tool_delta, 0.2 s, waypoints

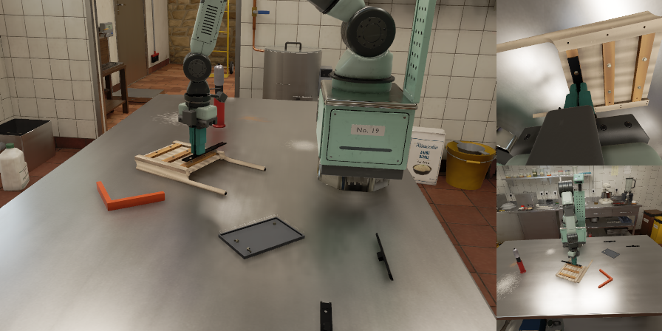R -127 408 1163, 0 100 -1, -85 0 53, 7. Camera 469, 1 36 93, 100 -3 0

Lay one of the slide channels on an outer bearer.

R500500505500500500493
